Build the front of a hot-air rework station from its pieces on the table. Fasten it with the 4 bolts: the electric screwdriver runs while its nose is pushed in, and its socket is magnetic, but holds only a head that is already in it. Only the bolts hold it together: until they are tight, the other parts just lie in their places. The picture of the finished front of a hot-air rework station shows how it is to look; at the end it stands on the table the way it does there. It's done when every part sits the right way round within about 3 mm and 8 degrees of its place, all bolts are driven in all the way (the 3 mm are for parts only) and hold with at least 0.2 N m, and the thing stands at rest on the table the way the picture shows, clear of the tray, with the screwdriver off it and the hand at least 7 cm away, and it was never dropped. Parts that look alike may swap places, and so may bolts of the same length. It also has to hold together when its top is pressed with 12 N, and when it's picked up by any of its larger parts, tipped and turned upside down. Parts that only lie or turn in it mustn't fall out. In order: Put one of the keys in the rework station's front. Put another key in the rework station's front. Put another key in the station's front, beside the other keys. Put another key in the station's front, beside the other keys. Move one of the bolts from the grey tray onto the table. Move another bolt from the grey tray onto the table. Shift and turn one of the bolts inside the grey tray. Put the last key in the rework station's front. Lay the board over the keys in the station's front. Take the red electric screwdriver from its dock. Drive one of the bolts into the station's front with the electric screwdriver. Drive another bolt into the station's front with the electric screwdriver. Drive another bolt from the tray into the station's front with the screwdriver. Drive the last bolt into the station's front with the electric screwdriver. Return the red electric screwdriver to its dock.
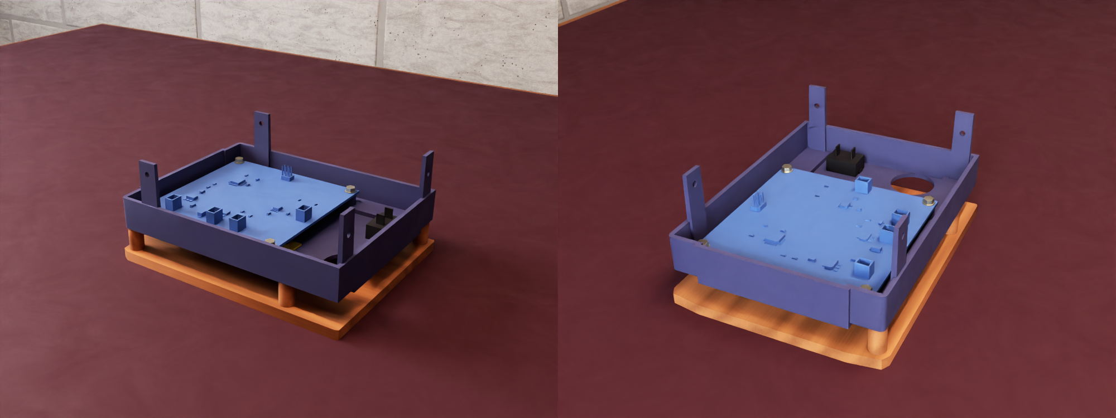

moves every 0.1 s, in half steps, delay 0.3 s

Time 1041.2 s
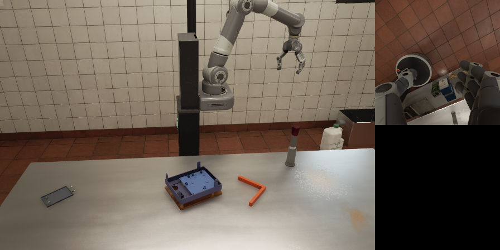C528 R650650715500600499586499450099t500438676i530560678m500560678r470560678e563551679

B433500501
B432500501
B432500500
B433500500
B434500500
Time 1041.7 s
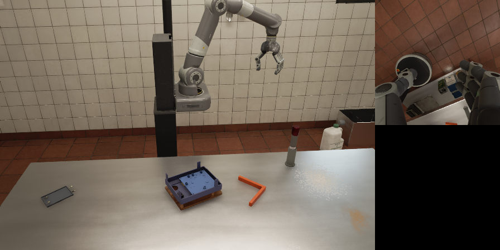C528 R614650713500600499587499450099t500438676i530560678m500560678r470560678e527551677

B437500500
B441500501
B445500501
B451500500
B458500500
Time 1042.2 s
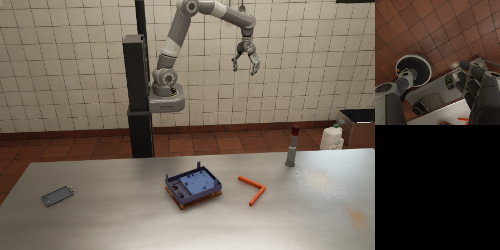C528 R578649710500600499587499450099t500438676i530560678m500560678r470560678e491551674

B465500500
B473500500
B481500500
B490500500
B497500498
